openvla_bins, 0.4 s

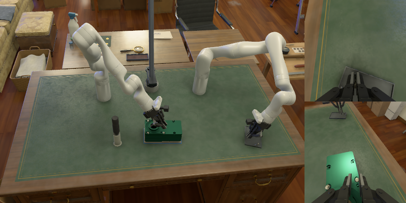R 61 125 1563, 54 68 50, -22 69 -69, 17. L 572 194 1645, -36 68 64, -9 -71 70, 4. Camera 1349, 2 -70 -71

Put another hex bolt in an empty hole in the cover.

162 74 106 128 135 134 50 119 109 124 132 117 96 0
